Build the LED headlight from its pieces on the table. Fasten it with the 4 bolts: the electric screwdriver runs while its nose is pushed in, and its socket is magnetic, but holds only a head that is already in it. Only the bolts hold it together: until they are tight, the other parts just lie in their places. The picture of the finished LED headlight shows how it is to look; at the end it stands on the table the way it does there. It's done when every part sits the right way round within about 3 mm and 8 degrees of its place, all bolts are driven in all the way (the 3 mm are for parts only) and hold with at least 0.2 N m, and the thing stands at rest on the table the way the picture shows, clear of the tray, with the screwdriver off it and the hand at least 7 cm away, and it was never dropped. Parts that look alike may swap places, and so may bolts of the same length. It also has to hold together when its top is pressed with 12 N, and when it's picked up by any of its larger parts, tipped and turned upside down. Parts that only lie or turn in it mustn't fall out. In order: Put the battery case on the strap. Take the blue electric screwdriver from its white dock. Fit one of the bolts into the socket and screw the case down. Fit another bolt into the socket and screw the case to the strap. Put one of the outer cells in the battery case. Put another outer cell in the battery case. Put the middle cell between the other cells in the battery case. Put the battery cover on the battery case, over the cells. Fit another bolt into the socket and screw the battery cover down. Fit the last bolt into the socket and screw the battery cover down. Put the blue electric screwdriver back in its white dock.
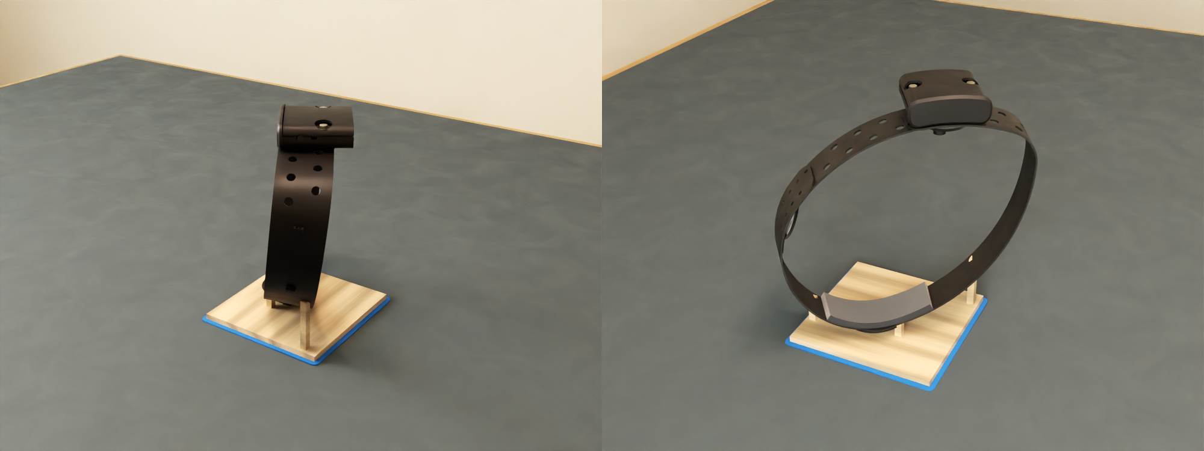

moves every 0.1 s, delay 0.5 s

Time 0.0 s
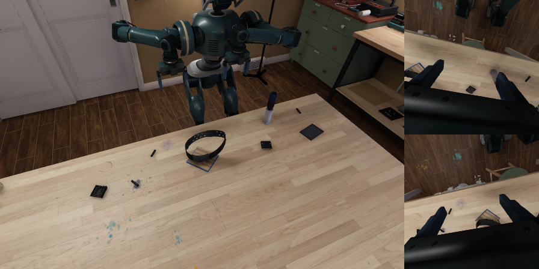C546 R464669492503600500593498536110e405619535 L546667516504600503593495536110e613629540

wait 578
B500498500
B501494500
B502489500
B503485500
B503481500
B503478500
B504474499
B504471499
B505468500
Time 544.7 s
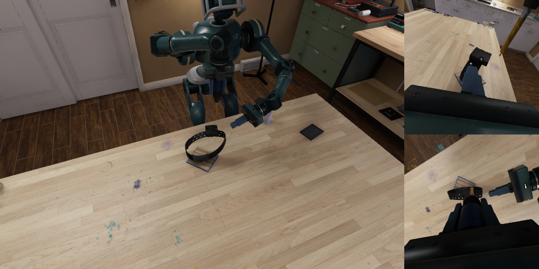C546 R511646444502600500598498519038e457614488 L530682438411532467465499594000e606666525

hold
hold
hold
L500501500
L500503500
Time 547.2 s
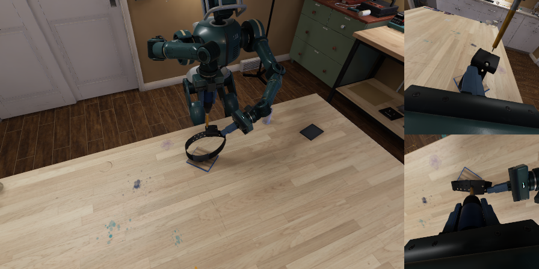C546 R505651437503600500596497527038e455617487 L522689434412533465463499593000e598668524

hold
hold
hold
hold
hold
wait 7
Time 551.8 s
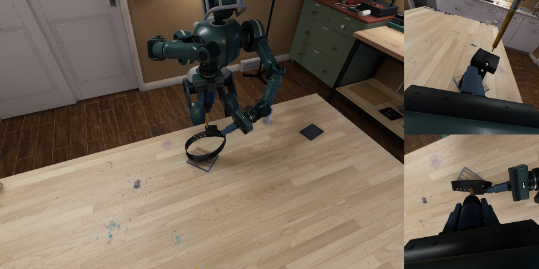C546 R505651437503600500596497527038e455617487 L522689434412533465463499593000e598668524

hold
R500499500
hold
hold
hold
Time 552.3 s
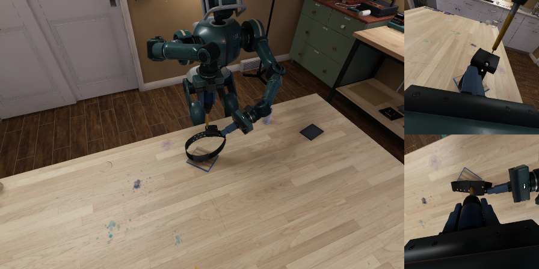C546 R505652438503600500596497527038e454617487 L522689434412533465463499593000e598668524

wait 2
R500499500
R500500500
R500502500
R500503500
R500502500
R500502501
R500502501
R500502500
R500502500
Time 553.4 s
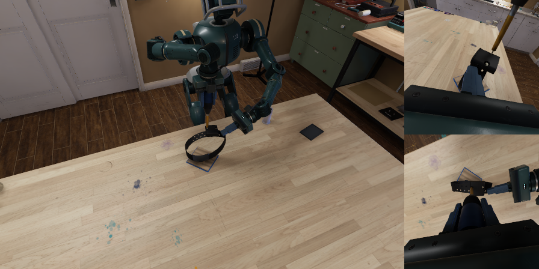C546 R505653438503600500596497527038e454618486 L522689434412533465463499593000e598668524

R500503500
R500502500
R500499500 L500500500
hold
hold
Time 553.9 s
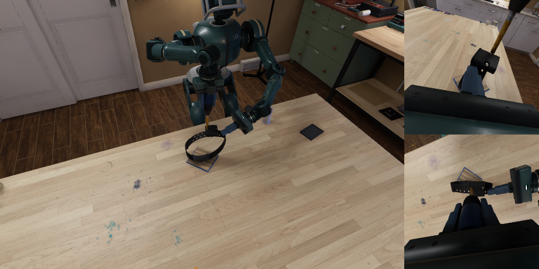C546 R505655438503600500596497527038e453619486 L522689434412533465463499593000e598668524

hold
hold
hold
hold
R500501500
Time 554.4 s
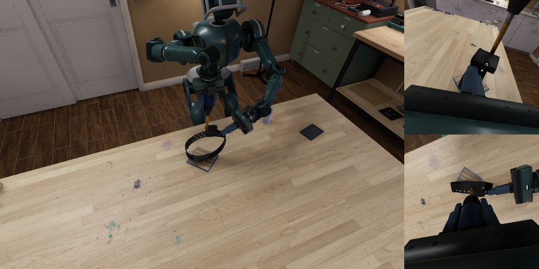C546 R505655438503600500596498527038e453619486 L522689434412533465463499593000e598668524

R500503500
R500505500
R500505500
R500505500
R500505500
R500505500
R500506500
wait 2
R500505499
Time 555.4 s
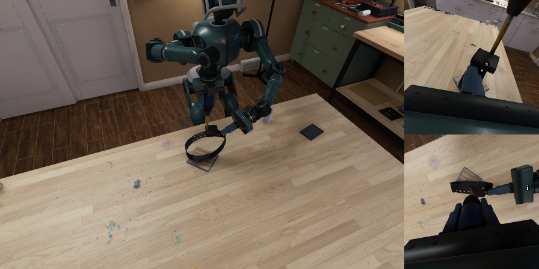C546 R505656438503600499596498527038e453619486 L522689434412533465463499593000e598668524

R500506499
hold
R500506500
hold
hold
